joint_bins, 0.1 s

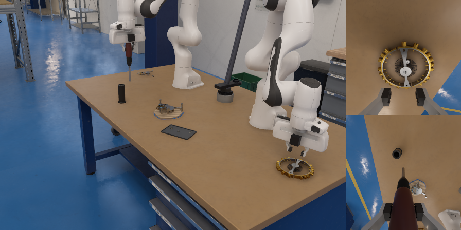R joints 12 -13 1 134 4 58 -79, 517 -244 325, -1 6 -100, -100 0 1, 35. L joints -49 10 -8 152 5 18 -46, 287 718 84, 0 0 -100, -27 96 0, 40. Camera 1313 1358 713, -52 -76 -40, -83 56 2

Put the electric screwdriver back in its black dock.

125 132 124 123 127 129 121 0 128 128 128 128 128 128 128 127
